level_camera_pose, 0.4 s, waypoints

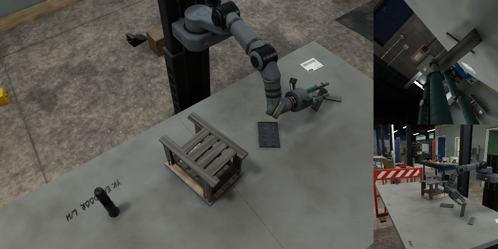R 557 1101 993, 86 16 48, -14 99 -8, 45. Base. Camera 1242, -7 80 60, 100 8 0
R639775498586516548486599492045 B500500500

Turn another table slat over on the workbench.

R623780489578546543460589477042
